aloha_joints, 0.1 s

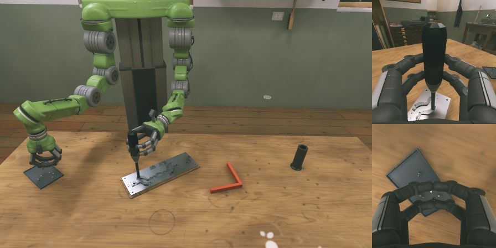R joints 30 0 62 48 54 -147 -69, 464 -448 42, -7 -5 -100, -11 99 -5, 0, tips 19 -7 130, 18 5 130, -18 6 130, -18 -6 130. L joints -18 -26 62 67 66 -38 45, 602 -89 176, 71 -70 -11, -70 -71 -1, 27, tips 19 21 146, 18 -22 146, -18 -22 145, -18 21 146. Torso joints 611. Base. Camera 1292 -64 717, -81 20 -55, 23 97 1
[-0.309, -0.450, 1.078, 1.171, 1.149, -0.670, 0.790, 0.21, 0.019, 0.021, 0.146, 0.018, -0.022, 0.146, -0.018, -0.022, 0.145, -0.018, 0.021, 0.146, 0.530, 0.008, 1.074, 0.842, 0.940, -2.565, -1.207, 0.00, 0.019, -0.007, 0.130, 0.018, 0.005, 0.130, -0.018, 0.006, 0.130, -0.018, -0.006, 0.130, 0.611, 0.000, 0.000, 0.000]

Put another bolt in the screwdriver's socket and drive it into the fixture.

[-0.309, -0.447, 1.072, 1.166, 1.150, -0.669, 0.784, 0.10, 0.019, -0.009, 0.131, 0.019, 0.022, 0.120, -0.018, 0.020, 0.121, -0.017, -0.021, 0.122, 0.512, -0.019, 1.120, 0.813, 0.930, -2.537, -1.049, 0.00, 0.019, -0.005, 0.129, 0.018, 0.001, 0.128, -0.018, 0.002, 0.128, -0.018, -0.002, 0.128, 0.611, 0.000, 0.000, 0.000]
